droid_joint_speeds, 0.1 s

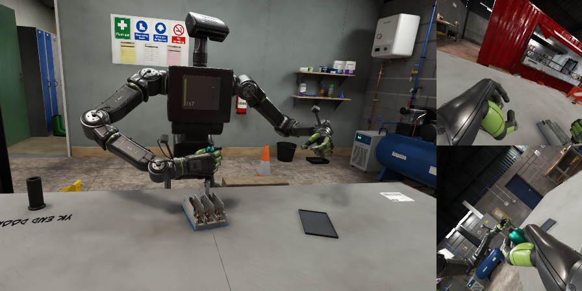R joints 56 37 -91 88 6 48 137, 366 33 183, -67 73 7, 74 66 14, 0, tips 35 64 103, 20 38 67, 6 37 67, -10 33 63, -22 31 60. L joints -18 50 25 107 113 -46 7, 433 340 210, 25 -88 -41, -97 -19 -18, 9, tips 18 -30 106, 18 -64 108, 6 -44 74, -10 -40 66, -21 -39 60. Torso joints 406. Base. Camera 1237 -176 441, -94 22 -25, 21 98 6

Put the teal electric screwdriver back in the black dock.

[0.06, 0.04, 0.01, 0.10, 0.01, -0.06, 0.05, 1.00, 0.000, 0.000, 0.000, 0.006, -0.001, 0.009, 0.000, 0.000, 0.000, 0.000, 0.000, 0.000, 0.000, 0.000, 0.000, 0.00, 0.00, 0.00, 0.00, 0.00, 0.00, 0.00, 0.90, 0.000, 0.000, 0.000, 0.000, 0.000, 0.000, 0.000, 0.000, 0.000, 0.000, 0.000, 0.000, 0.000, 0.000, 0.000, 0.000, 0.000, 0.000, 0.00]
